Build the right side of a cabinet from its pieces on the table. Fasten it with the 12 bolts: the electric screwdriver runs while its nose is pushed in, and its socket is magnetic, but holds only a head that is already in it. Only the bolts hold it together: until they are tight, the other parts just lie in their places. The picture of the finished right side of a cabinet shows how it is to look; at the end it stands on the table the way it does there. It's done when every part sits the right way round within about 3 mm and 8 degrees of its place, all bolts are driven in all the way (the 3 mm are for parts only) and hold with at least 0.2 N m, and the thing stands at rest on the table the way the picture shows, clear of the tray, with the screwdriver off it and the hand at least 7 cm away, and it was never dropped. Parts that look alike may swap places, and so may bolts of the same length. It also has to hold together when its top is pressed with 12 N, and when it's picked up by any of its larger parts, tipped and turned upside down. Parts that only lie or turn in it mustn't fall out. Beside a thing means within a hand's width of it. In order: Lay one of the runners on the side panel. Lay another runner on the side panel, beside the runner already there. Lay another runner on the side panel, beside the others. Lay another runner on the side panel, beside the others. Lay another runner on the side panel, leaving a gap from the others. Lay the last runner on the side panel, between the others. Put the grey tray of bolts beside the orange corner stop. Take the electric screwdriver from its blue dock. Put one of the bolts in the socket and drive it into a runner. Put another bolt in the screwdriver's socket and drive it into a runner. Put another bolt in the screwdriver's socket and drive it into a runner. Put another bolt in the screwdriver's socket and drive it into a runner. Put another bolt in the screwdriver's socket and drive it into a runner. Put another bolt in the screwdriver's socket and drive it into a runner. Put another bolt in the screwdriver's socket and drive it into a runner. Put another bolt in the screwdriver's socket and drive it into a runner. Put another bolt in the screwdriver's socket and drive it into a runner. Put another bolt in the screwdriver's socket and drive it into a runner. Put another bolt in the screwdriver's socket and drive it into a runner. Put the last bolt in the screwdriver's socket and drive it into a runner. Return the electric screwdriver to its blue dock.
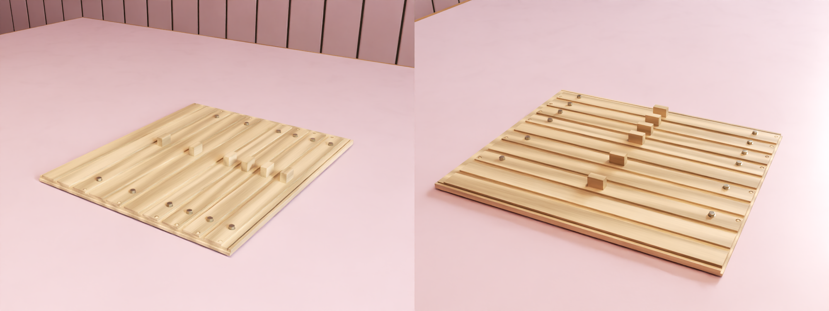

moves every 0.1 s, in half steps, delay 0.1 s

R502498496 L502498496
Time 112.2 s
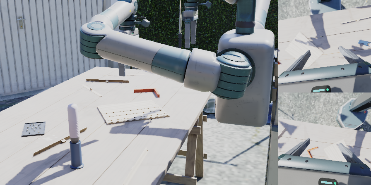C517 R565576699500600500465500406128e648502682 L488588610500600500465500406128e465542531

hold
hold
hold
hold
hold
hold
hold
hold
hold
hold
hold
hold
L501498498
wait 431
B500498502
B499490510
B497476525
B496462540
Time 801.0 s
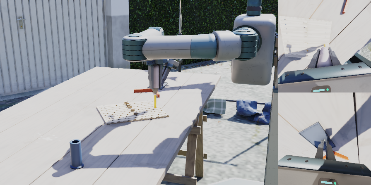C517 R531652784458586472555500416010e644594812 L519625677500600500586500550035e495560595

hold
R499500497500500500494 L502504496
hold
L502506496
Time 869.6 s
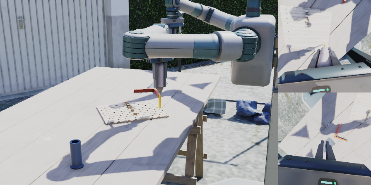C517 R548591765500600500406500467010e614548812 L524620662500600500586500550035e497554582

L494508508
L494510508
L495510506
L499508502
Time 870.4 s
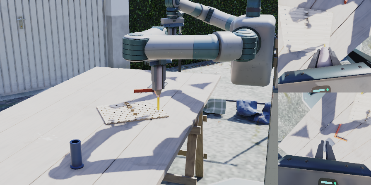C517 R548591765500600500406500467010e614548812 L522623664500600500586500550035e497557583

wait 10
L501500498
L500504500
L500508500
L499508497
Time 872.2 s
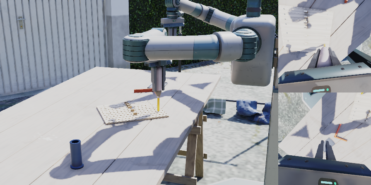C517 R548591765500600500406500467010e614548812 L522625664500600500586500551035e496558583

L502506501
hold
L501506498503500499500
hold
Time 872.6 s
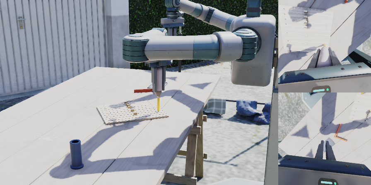C517 R548591765500600500406500467010e614548812 L522625664500600500586500551035e496558584

L502506496
hold
L502506496
hold
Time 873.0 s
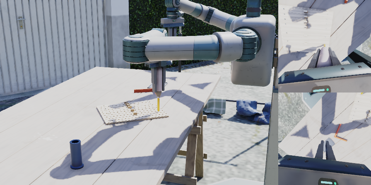C517 R548591764500600500406500467010e614548812 L522625664500600501586500551035e497558583

hold
L501506498
hold
L501506498
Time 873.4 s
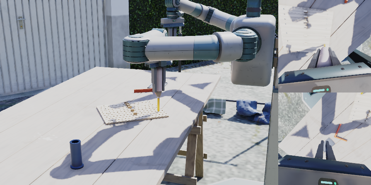C517 R548591765500600500406500467010e614548812 L522625664500600501586500551035e497559583

hold
hold
hold
hold
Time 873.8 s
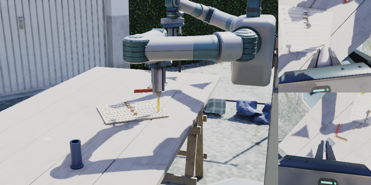C517 R548591765500600500406500467010e614548812 L522626664500600501586500551035e497559583

hold
hold
L504506497
hold
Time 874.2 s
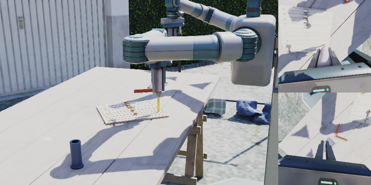C517 R548591765500600500406500467010e614548812 L522626664500600501586500551035e497559583

hold
hold
hold
hold
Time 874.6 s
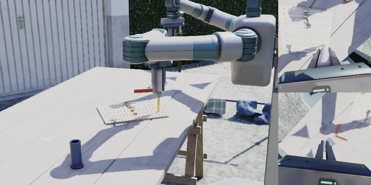C517 R548591765500600500406500467010e614548812 L522626664500600501586500551035e497559583

hold
hold
hold
hold
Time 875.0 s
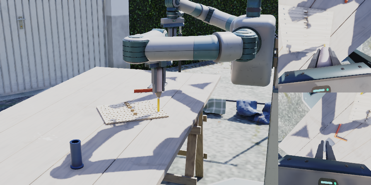C517 R548591765500600500406500467010e614548812 L522626664500600501586500551035e497559583

hold
hold
L501504498
hold
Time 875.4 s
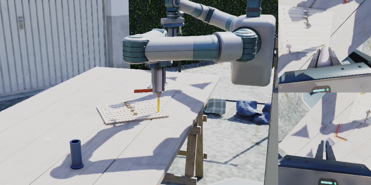C517 R548591765500600500406500467010e614548812 L522626664500600501586500551035e496559583

L501506498
hold
L501506498500500500500
hold
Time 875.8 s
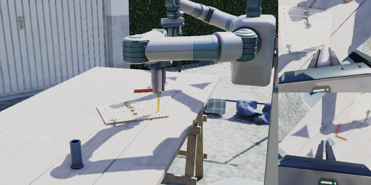C517 R548591765500600500406500467010e614548812 L522626664500600501586500551035e497559583

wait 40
L501502498
L500500496503500499500
L497498492508500497500
L493498483515500492500
L487502476526500484500
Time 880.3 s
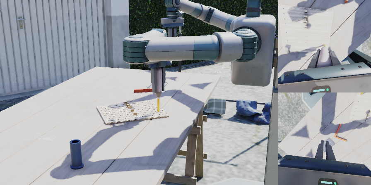C517 R548591765500600500406500467010e614548812 L522626664501600502586498551035e497559582

L481504466535500479500
L477506462538500477500
L478508460538500477500
L478510464536500478500
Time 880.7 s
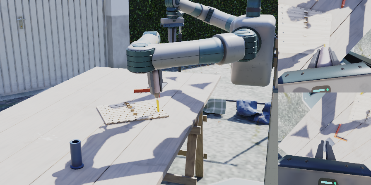C517 R548591764500600500406500467010e614548812 L519626659512597519585480549035e502565562

L480510468531500482500
L484502474521500488500
L487492476512498495500
L487476476
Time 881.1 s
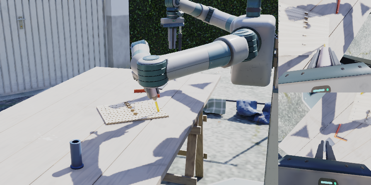C517 R548591764500600500406500467010e614548812 L516628654524589539581460542035e511572544

L479466465500500500500
L463464444496500503500e518472469
L448466421491500504500
L440470401490500506500
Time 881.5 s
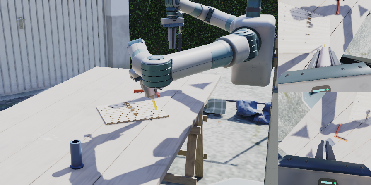C517 R548591765500600500406500467010e614548812 L512624648524589540581459542035e514570539

L436468390487500507500
L434470385487500507500
L433470387487500507500
L432470386487500507500e532478462
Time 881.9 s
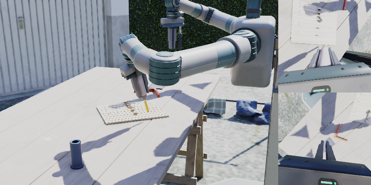C517 R548591764500600500406500467010e613548812 L501619631520592534582465545035e521565530

L432470386487500507500
L433470384487500509500
L434472385487500509500
L434470385487500509500
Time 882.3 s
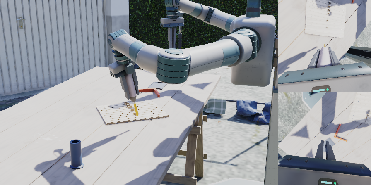C517 R548591764500600500406500467010e614548812 L490615611517594528584471547035e526562523

L433468384487500507500
L429466382487500507500
L426466383487500507500e507484495
L425468385487500509500
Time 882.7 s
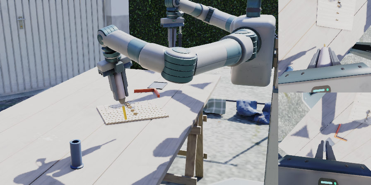C517 R548591764500600500406500467010e614548812 L478610592513597522585477548035e530560520

L429470387487500509500
L429472387487500509500
L429470387487500509500
L429468387487500509500
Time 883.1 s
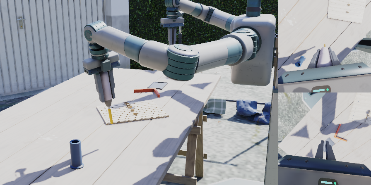C517 R548591764500600501406500467010e614547812 L466605572509598516585484550035e531558519

L431468387487500509500
L433466388487500509500
L432466390487500509500
L434468391487500509500e471476530
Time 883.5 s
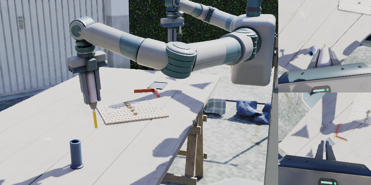C517 R548591764500600501406500467010e614547812 L454601552505599509586491550035e529556521

L441478399487500509500
L454496421487500507500
L469522446
L483546476
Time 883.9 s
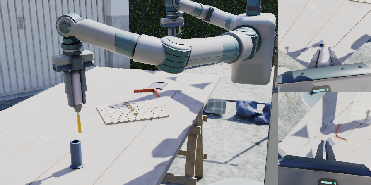C517 R548591764500600501406500467010e614547812 L444598535501600503586497551035e525553525

L492558494
L499566502
L503570504
L504574502
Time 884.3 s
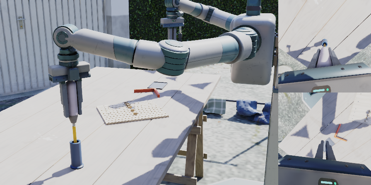C517 R548591764500600501406500467010e614547812 L441607532500600501586499551035e525556525

L502570501
L502556501
L502538501
hold
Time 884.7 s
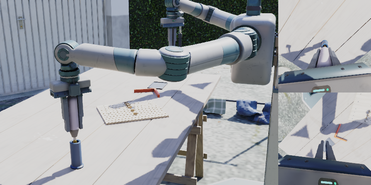C517 R548591764500600501406500467010e614547812 L441620532500600501586499551035e526561524

L504502502
hold
L504494502
hold
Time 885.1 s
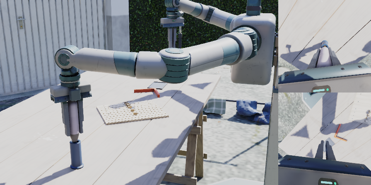C517 R548591764500600501406500467010e614547812 L441623532500600501586500551035e526562524

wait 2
L504496502
L503500504
L503504504
L503508504
L504508502
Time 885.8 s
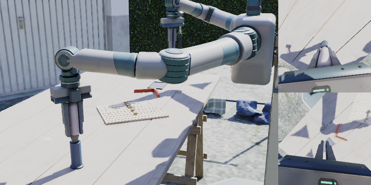C517 R548591764500600501406500467010e614547812 L441624532500600501586500551035e526562524

L504508502
L504508502
L503508499
L503506499
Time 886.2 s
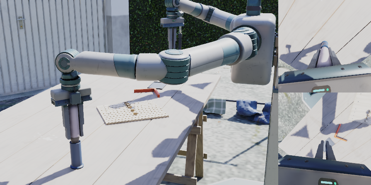C517 R548591764500600501406500467010e614547812 L441626533500600501586499551035e526563524

L502494501
hold
hold
hold
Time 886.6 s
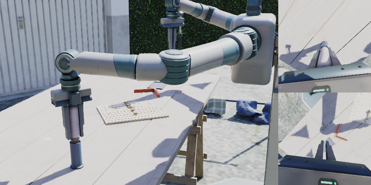C517 R548591764500600501406500467010e614547812 L441626533500600501586499551035e526563524

hold
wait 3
L503498499499500502529
hold
L503498499
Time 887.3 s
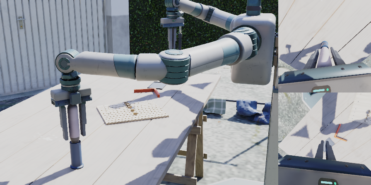C517 R548591764500600501406500467010e614547812 L441626532500600501586500551064e526563524

hold
L502494501
L504484502
L504468502
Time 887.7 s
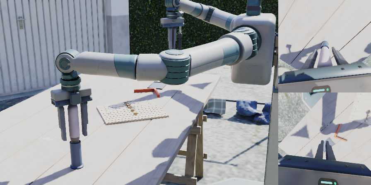C517 R548591764500600501406500467010e614547812 L441626532500600501586500551064e526563524

L504444502
L502424501
L504408502
L504402502
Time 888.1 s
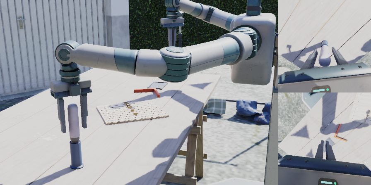C517 R548591764500600501406500467010e614547812 L441617532499600501586500551064e526561524

L502400501
L502400501
L500404500
L502412501
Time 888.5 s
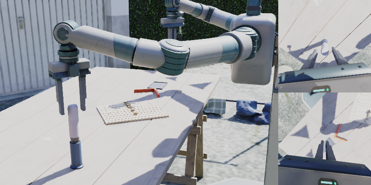C517 R548591764500600501406500467010e614547812 L441601532499600501586500551064e524555526

L502428501
L504448500
hold
L504486500
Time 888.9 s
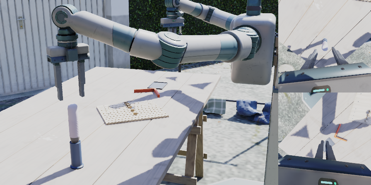C517 R548591764500600501406500467010e614547812 L441589532500600501586500551064e522550529

hold
hold
hold
hold
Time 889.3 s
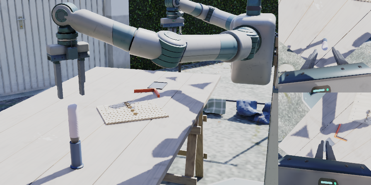C517 R548591764500600501406500467010e614547812 L441589532500600501586500551064e522549529

hold
hold
hold
hold
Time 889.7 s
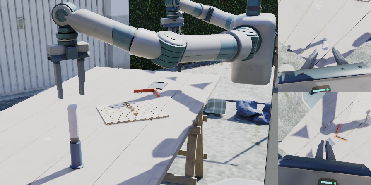C517 R548591764500600501406500467010e614547812 L441589532500600501586500551064e522549529

done
